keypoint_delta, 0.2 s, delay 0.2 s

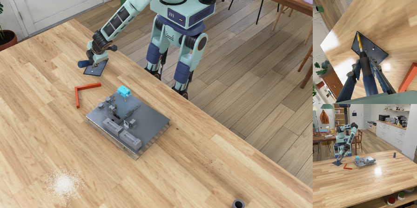R -341 944 1117, -37 82 44, 47 57 -67, 29. Base. Camera 1765, 0 75 66, 100 0 0

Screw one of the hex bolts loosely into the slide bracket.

R510499501506516474480483513 B500500500
